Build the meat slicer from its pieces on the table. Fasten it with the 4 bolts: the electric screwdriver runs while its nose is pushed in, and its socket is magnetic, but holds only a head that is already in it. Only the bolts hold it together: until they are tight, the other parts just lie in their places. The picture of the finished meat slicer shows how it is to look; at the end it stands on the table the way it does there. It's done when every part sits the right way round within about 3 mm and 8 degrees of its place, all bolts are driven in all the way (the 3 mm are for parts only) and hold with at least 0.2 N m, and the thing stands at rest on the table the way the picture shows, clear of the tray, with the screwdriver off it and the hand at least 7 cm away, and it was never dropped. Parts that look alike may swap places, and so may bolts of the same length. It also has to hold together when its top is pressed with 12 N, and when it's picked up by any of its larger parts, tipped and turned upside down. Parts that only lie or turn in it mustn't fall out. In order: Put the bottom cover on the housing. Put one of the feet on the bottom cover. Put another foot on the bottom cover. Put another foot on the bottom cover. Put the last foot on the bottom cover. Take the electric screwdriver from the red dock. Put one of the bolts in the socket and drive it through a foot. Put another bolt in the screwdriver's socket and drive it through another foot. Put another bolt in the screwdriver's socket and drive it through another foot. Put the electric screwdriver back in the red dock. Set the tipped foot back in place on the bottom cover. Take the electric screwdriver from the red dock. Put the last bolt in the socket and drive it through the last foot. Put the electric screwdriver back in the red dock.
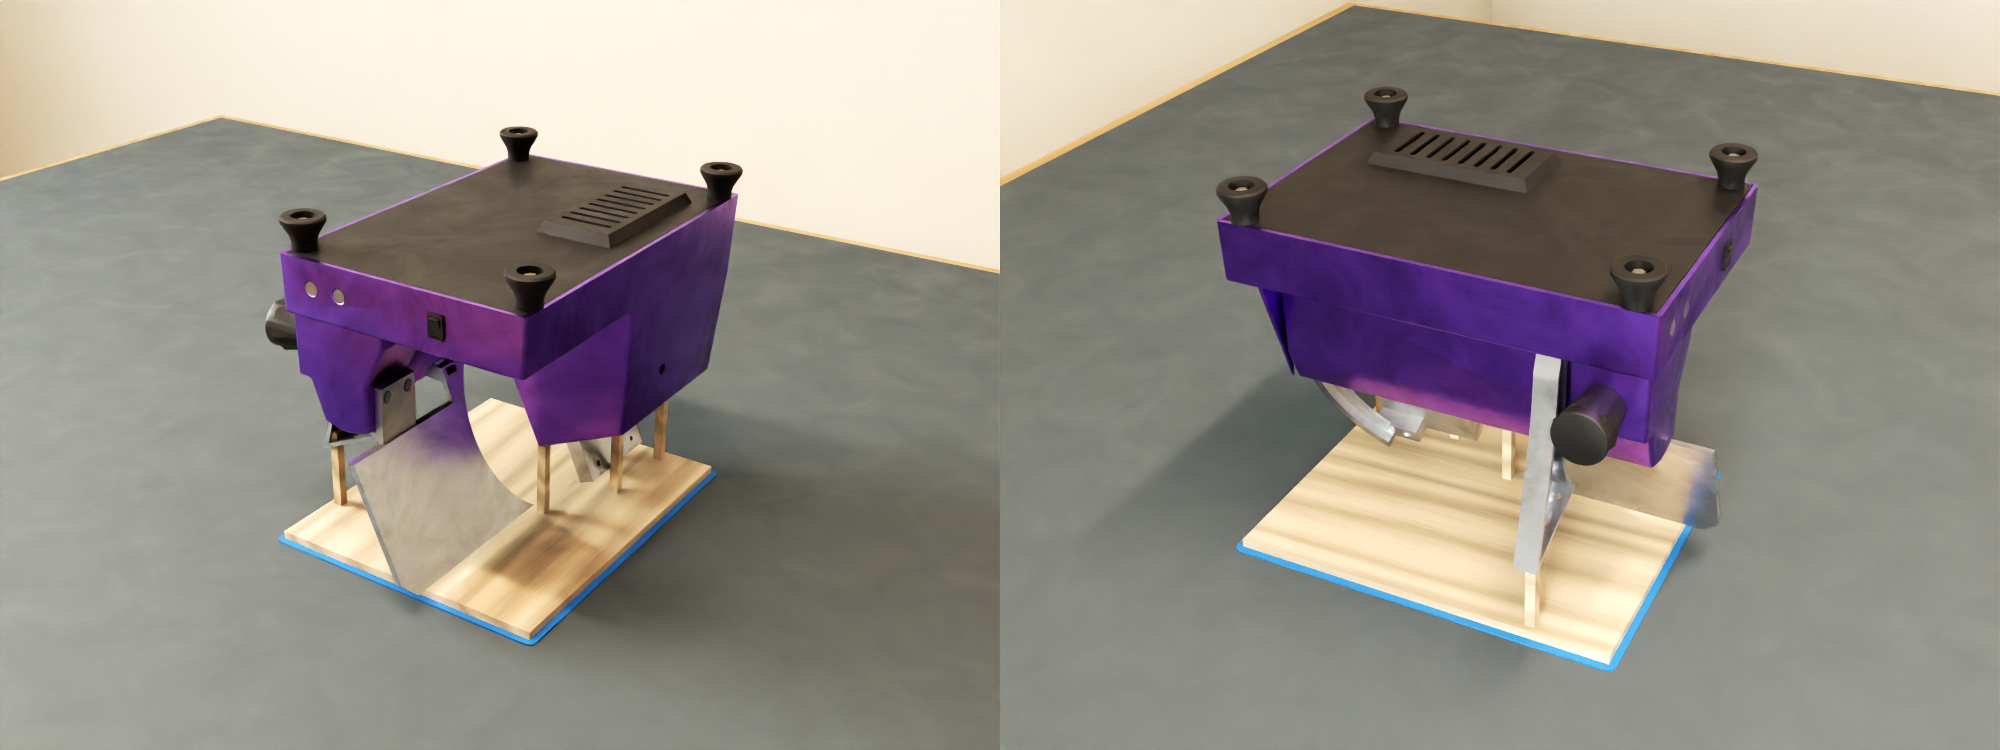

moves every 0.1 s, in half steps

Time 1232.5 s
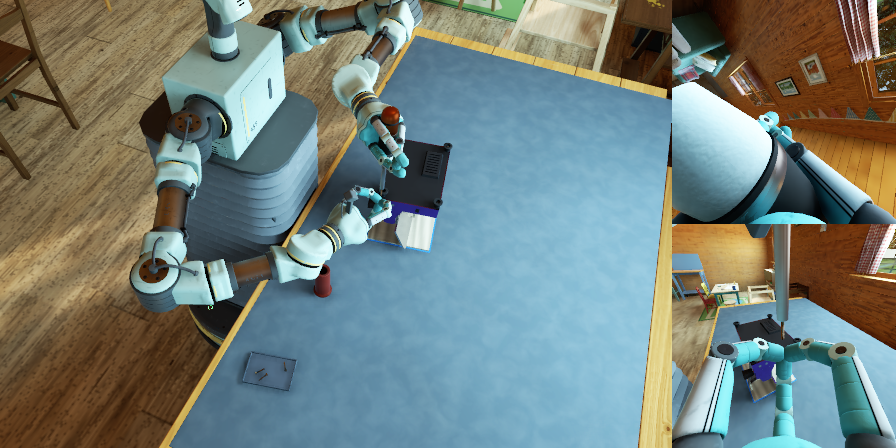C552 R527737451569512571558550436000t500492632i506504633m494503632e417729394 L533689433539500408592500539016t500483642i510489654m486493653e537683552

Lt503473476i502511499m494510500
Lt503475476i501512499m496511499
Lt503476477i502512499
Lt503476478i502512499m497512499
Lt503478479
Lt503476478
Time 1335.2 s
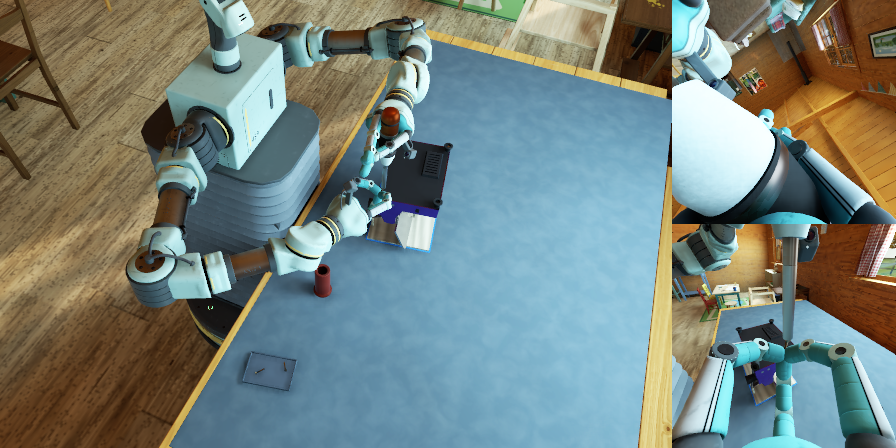C552 R526731451569512572558550436000t500493632i505505632m493504632e416724394 L519689432469503405595499469024t500480640i515485656m483491656e544706556

R498498496t500507495i490492491m512494491 L508498499500476500500t504485488i495512497m503510498e478408522
R500500498t500505496i493494493m509495493 L508498497500472500500t504485488i494512497
R502500500t500503497i496495495m507497495 L510498499500466500500t504485488i500509498m503509498e415326514
Rt500502499i498496497m504498498 L514498503500460500500t504485488i495512497
Ri497497497 L524496504500452502500t504485488i501509498
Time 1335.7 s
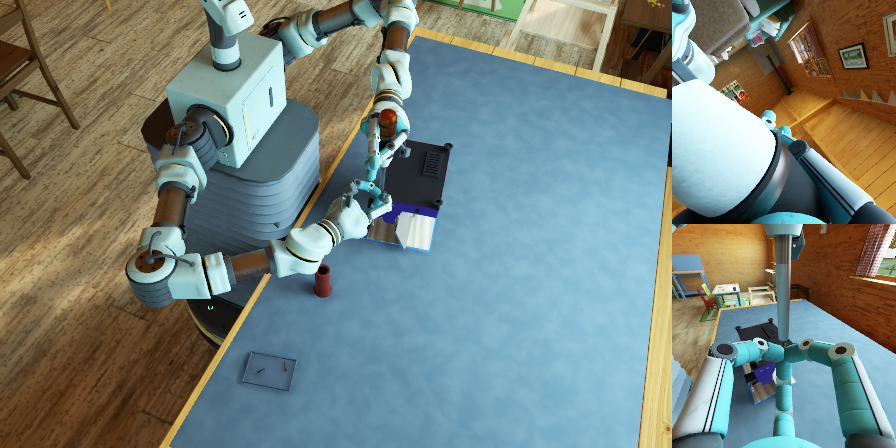C552 R526732450569512572558550436000t500492632i506504632m493504632e416724394 L521690431485503401599498485021t500480640i513487656m485492655e533679560

R500494504 L534494503500446500500t504485488i496512496
R500492504t500503498m505497497 L535494505500446500500t504485488m501509498
R499492506i495497496m506497496 L527496506500458500500t504485488i499510497
R497492508t500504497i494496495 Lt504485488i505506499
R495492508t500505497m507496495 Lt504486488i505506499
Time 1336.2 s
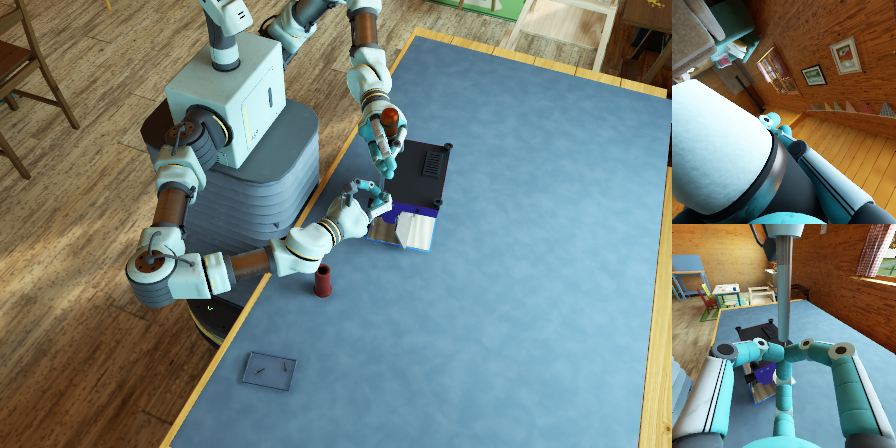C552 R526731451569512572558550436000t500492632i506504633m493504632e417724394 L528689431516503401599499516016t500480640i509490653m487493654e509659554

R494492505t500505496i493495494m508496494 Lt504486488i505506500m500508499
R496492500t500505496m509495494 Lt504486489i507504501
R498492496t500506496i492494493m509495493 Lt504488490i508503502m499508499
R502492496t500506495i491494492m510494492 Lt504487489m498507499
R506494499 Lt504486489
